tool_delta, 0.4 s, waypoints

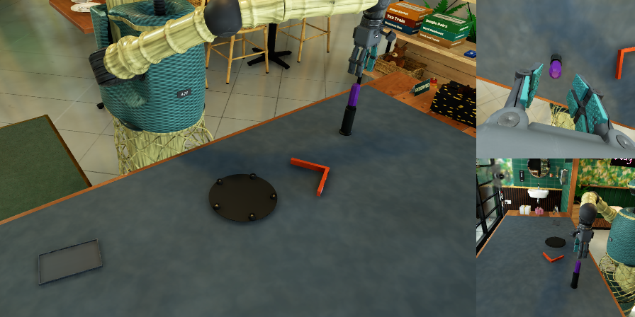R 439 560 1248, 1 100 0, -76 1 -65, 54. Camera 830, 2 61 79, 100 -3 0

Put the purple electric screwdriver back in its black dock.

done
